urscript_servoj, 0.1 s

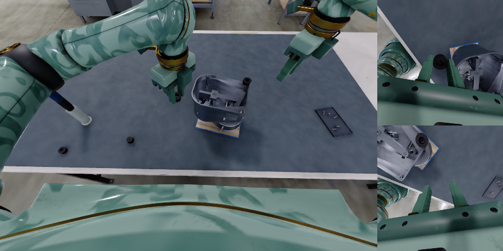R joints 88 54 -71 105 135 -129 57, 472 -281 1051, 0 0 -100, 64 -77 0, 38. L joints 82 19 -73 107 130 -133 5, 413 43 1010, 0 1 -100, 77 -63 -1, 28. Torso joints 338. Base. Head 1 62. Camera 130 1 1354, 46 1 -89, 2 -100 0
servoj([1.5414, 0.9396, -1.2385, 1.8321, 2.3496, -2.2547, 0.9868]) # right
rq_move(166) # right
servoj([1.4376, 0.3320, -1.2820, 1.8684, 2.2619, -2.3300, 0.0861]) # left
rq_move(189) # left
set_torso([0.338])
set_base([0.000, 0.000, 0.0000])
set_head([0.0204, 1.0870])

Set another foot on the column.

servoj([1.4462, 0.1801, -1.2699, 1.6985, 2.2333, -2.3449, -0.0349]) # left
rq_move(253) # left
